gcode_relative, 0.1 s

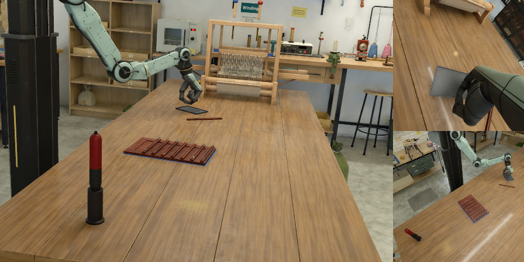R 459 467 41, -23 -24 -94, 73 60 -33, 0, tips 23 49 128, 25 65 130, 8 54 76, -14 52 67. Base. Camera 1140 -1741 566, -26 93 -28, 96 29 7

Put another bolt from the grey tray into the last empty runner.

G91 G1 X2.1 Y-14.0 Z0.8 A0.7 B2.4 C6.0 S0.3
